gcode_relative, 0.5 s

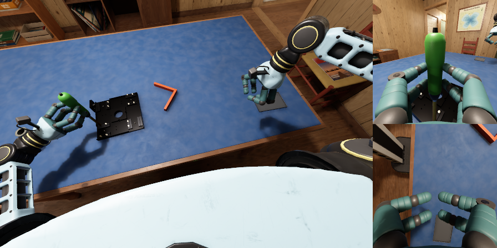R 366 -303 951, -3 26 -97, 99 11 0, 9, tips 19 -13 109, 19 13 109, -19 13 109, -19 -13 109. L 472 308 929, 63 -78 1, -78 -63 0, 22, tips 18 19 130, 19 -19 130, -19 -19 131, -19 19 131. Base. Camera 112 -15 1369, 43 -10 -90, -22 -97 0

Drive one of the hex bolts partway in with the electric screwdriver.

T1 G91 G1 X0.0 Y0.0 Z0.0 A0.0 B0.0 C0.0 S9.1
T2 G91 G1 X0.2 Y0.1 Z-2.0 A0.0 B0.0 C0.0 S7.2
